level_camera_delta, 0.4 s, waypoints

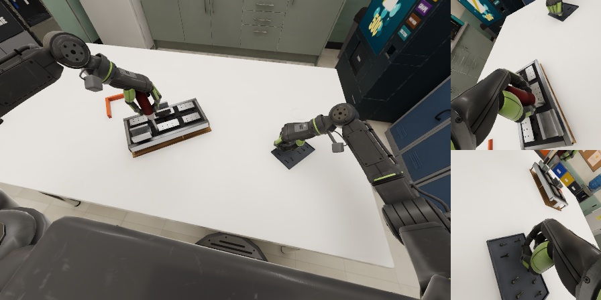R 222 541 372, -10 99 2, -98 -10 17, 0, tips 18 41 105, 19 54 107, 7 45 63, -10 43 56, -22 42 51. L -251 381 420, -6 100 -2, -84 -6 -54, 25, tips 16 -25 124, 24 -65 125, 6 -66 124, -10 -43 56, -22 -42 51. Base. Head 12 56. Camera 555, 0 83 56, 100 0 0

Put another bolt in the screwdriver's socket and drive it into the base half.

R500500501499500500500t500503498i501498498m500500500r500500500l500500500 L500500500500500501487t500498500i500500500m500500500r500501500l500500500 B500499500 E503500
